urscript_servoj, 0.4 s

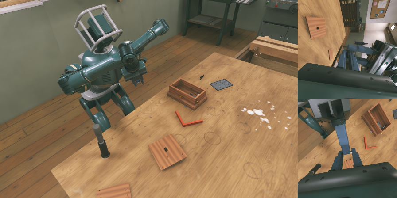R joints 121 26 -88 72 -47 101 -95, 451 -72 348, -15 34 -93, 48 85 23, 27. L joints 134 20 -100 124 -129 65 -4, 436 -63 345, 85 -43 -30, 16 -34 93, 10. Torso joints 255. Base. Camera 1055 -593 905, -55 53 -65, 72 69 -5
servoj([2.1113, 0.4476, -1.5390, 1.2533, -0.8192, 1.7694, -1.6642]) # right
rq_move(192) # right
servoj([2.3430, 0.3562, -1.7399, 2.1625, -2.2445, 1.1293, -0.0728]) # left
rq_move(232) # left
set_torso([0.255])
set_base([0.000, 0.000, 0.0000])

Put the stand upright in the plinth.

rq_move(158) # right
rq_move(255) # left
